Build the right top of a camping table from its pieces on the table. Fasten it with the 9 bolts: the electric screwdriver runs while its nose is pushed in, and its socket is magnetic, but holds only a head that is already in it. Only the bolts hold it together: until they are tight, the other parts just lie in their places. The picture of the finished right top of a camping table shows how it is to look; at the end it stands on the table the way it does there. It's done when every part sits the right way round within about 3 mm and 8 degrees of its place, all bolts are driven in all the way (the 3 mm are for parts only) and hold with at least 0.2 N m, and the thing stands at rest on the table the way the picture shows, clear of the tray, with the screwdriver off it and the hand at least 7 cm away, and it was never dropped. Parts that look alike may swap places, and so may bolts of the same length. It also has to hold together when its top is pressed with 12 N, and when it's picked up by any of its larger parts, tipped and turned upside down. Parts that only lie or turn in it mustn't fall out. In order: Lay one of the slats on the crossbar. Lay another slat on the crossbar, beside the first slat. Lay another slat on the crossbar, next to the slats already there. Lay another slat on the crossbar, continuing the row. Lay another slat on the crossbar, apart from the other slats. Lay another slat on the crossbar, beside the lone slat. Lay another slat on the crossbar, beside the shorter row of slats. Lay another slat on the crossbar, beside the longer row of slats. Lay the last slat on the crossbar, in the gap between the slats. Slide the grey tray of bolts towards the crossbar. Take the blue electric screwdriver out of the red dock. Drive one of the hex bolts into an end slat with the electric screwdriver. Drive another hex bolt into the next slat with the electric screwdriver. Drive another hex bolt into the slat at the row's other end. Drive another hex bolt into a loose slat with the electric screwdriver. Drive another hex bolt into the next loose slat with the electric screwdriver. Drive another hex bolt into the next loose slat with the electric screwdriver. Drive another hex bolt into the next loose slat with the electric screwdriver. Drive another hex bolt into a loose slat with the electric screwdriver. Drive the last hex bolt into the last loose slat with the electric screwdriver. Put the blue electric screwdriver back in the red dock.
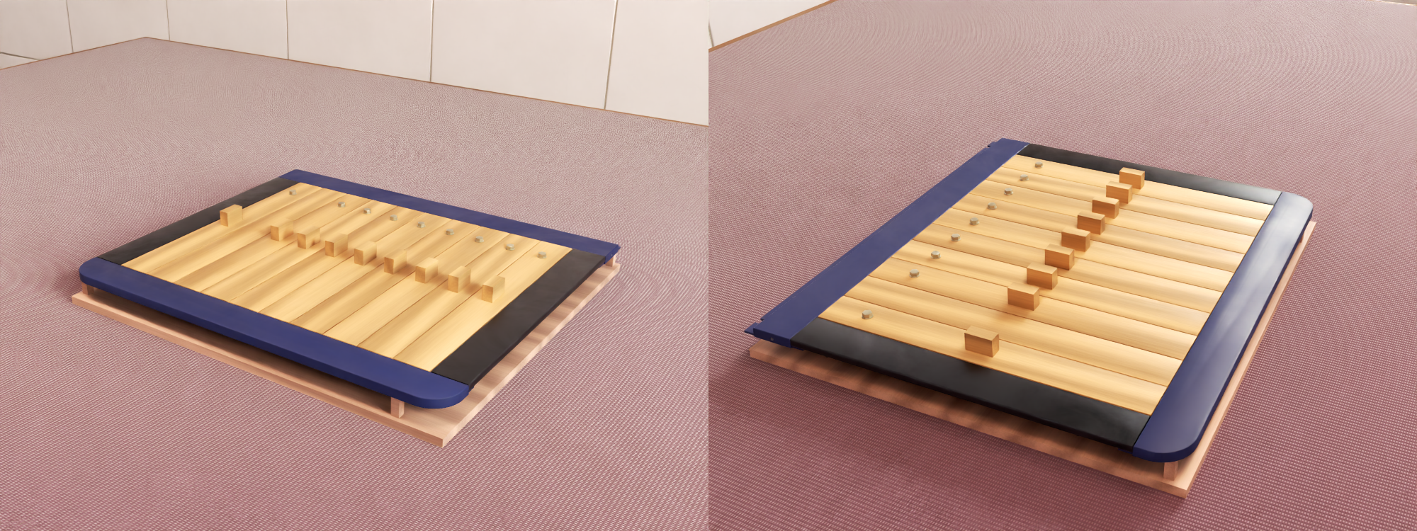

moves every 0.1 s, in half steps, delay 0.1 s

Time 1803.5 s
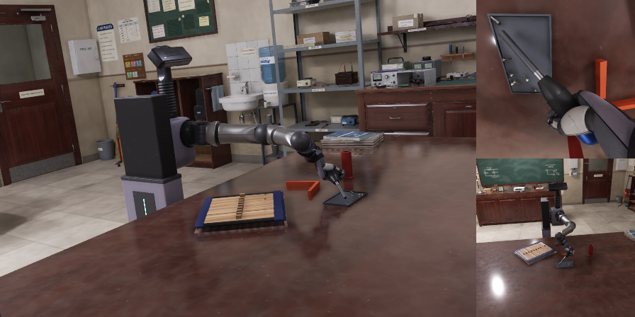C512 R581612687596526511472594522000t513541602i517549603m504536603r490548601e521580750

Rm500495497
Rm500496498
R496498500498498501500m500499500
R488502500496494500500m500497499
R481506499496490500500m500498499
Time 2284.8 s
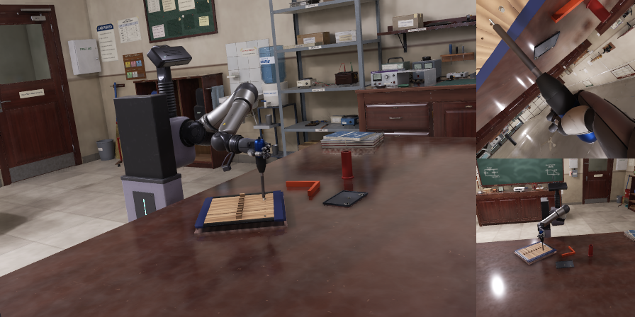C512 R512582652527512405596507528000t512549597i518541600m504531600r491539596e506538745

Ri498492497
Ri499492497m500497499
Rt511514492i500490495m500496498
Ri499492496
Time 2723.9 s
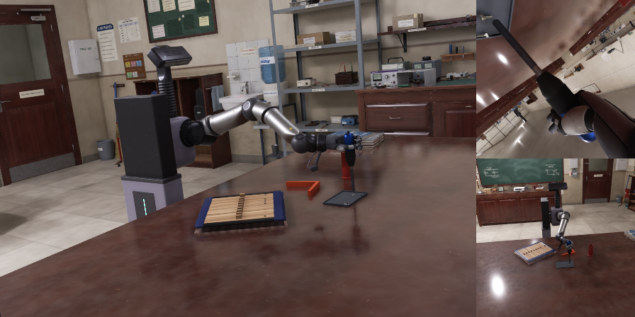C512 R592586662560502420580503560000t512550597i518540599m504530599r491539595e511553740

R530504485
R522508487
R513510495
R502510499
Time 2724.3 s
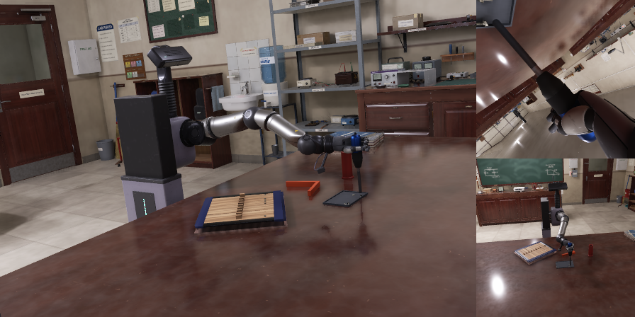C512 R597588658561502421579503561000t512550597i518540599m504530599r491539595e511562736

R495506499
R491502496
R491500492
R491496492
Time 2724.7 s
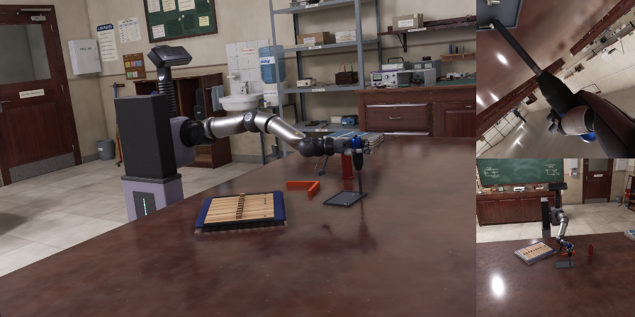C512 R596589657561502421579503561000t512550597i518540599m504530599r491539595e511563735

R490496490
R488496491
R488496491
R489496493
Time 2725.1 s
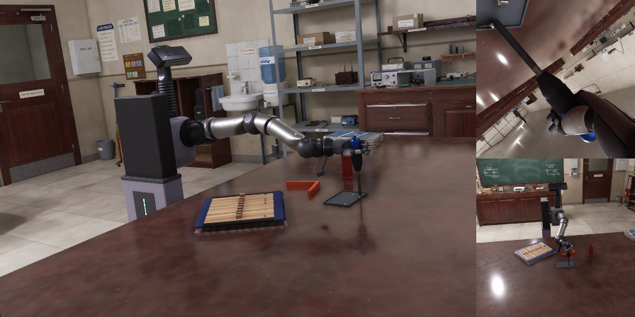C512 R595589655561502421579503561000t512550597i518540599m504530599r491539595e510565734

R490496494
R492494498
R494488501
R494480494500502500500
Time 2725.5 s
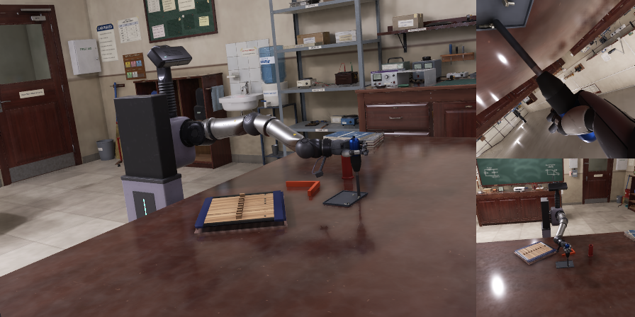C512 R594589654561502421579503561000t512550597i518540599m504530599r491539595e510566734

R496474477499504498500
R506484478500502500500
R511498487
R511508503
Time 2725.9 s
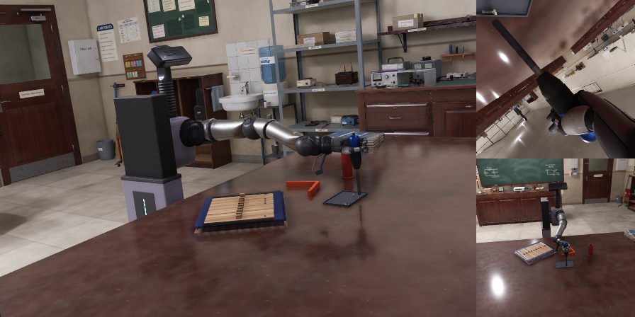C512 R593586650560502420580503560000t512550597i518540599m504530599r491539595e509570732

R501506506
R492504509
R486502512
R487502517
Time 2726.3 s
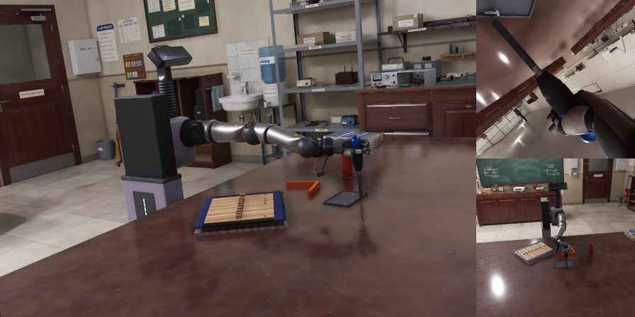C512 R594588650560502420580503560000t512550597i518540599m504530599r491539595e508574730

R489502520501498502500
R488502519
R486500512i499497500
R484500509e497478502
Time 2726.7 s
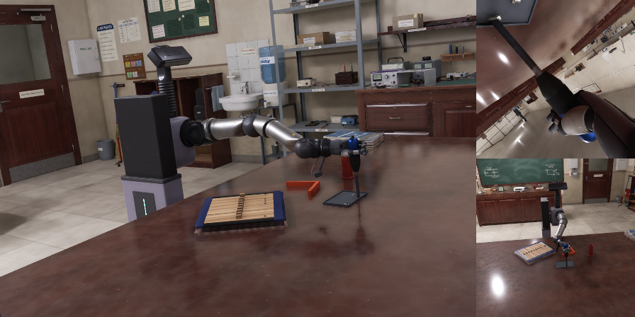C512 R592589652560502420580503560000t512550597i518540599m504530599r491539595e509567733

R483498507
R482498506m500498500
R481498504
R482496501
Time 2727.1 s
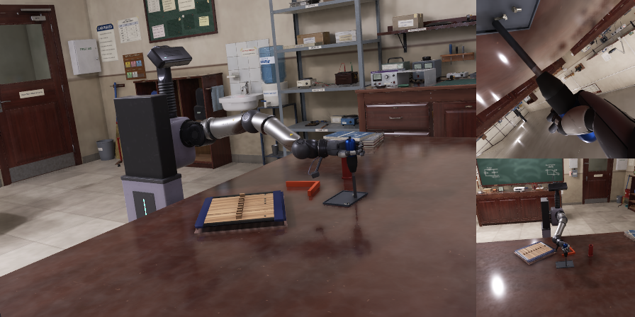C512 R590589652560502420580503561000t512550597i517540599m504530599r491539595e509563733

R484496500m500498499
R485498497
hold
R493494500
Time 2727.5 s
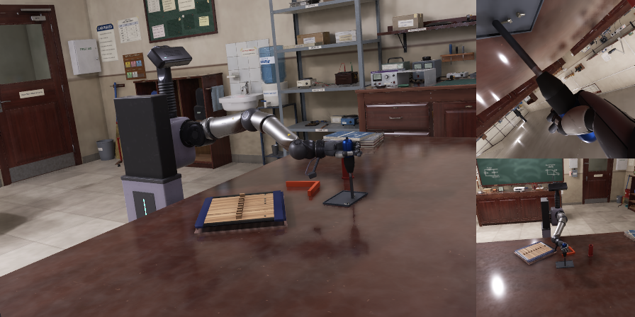C512 R588589652561502420579503561000t512550597i517540599m504530600r491538595e509562733

R496488500
R495482503
R489476504
R483476503
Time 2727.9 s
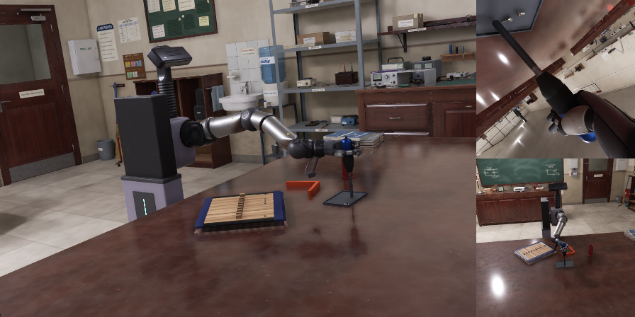C512 R587588651561502420579503561000t512550597i517540599m504530600r491538595e508561733

hold
hold
hold
hold
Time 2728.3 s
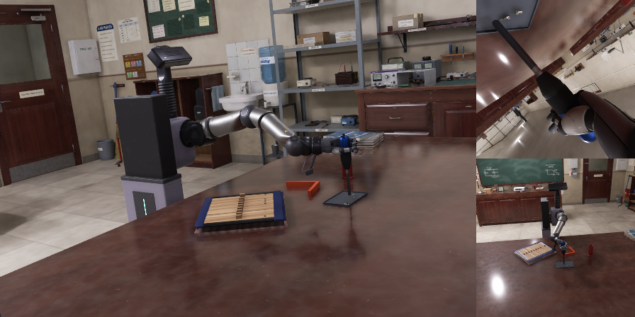C512 R585586651561502420580503561000t512550597i517540599m504530600r491538595e508559734

hold
hold
hold
hold
hold
Rm500497498
hold
hold
Rm500498499
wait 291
R505498509
R515498514
R525500520
R532502523
R531506521
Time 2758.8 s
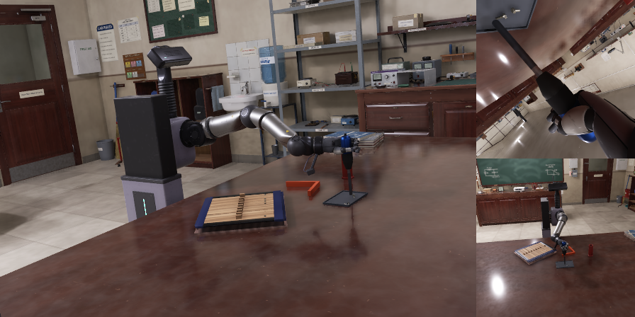C512 R587586653561502420580503561000t512550597i517540599m504530599r491538595e508559734

R525508520
R515510514
R506512510
R495508507
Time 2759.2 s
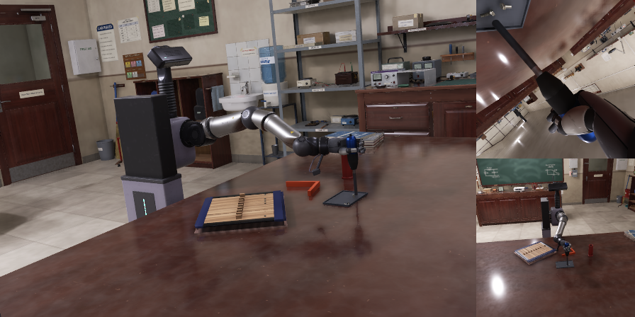C512 R592588655560502420580503560000t512550597i517540599m504530599r491538595e509560734

R489502509
R486498508
R484496509
R483496507
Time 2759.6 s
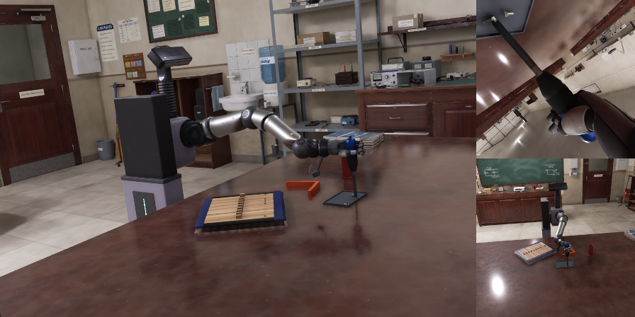C512 R591589656560502420580503560000t512550597i517540599m504530599r491538595e509559735

R482496506
R481496504
R483496503
R484496500
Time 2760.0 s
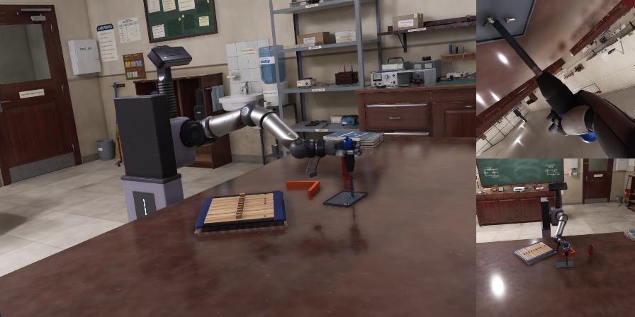C512 R589589656560502420580503561000t512550597i517540599m504530599r491538595e509557735

R486498499
R486496496
R486496496
R489496497
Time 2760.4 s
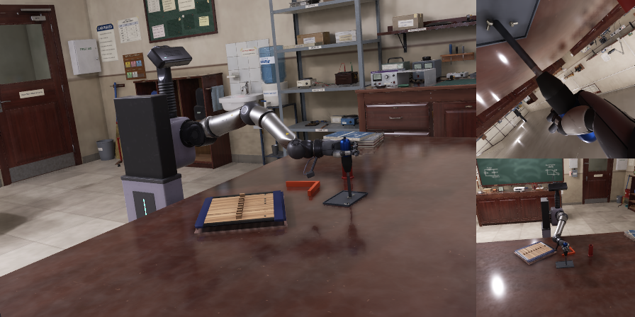C512 R586589656561502420580503561000t512550597i517540599m504530599r491538595e508556735

R492496498
R494492501
R497484502
R493478504
